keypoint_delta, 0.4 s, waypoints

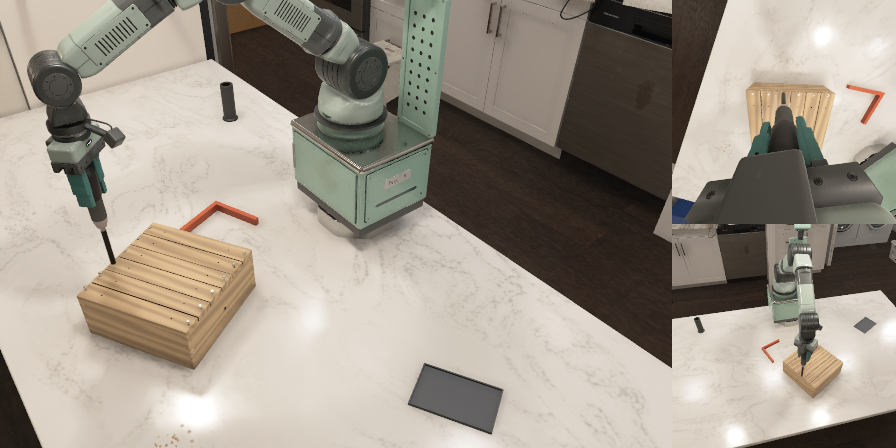R -443 639 897, 2 100 0, 16 0 99, 34. Camera 913, 0 62 78, 100 0 0

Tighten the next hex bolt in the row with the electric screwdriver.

R501505500503500534493500467
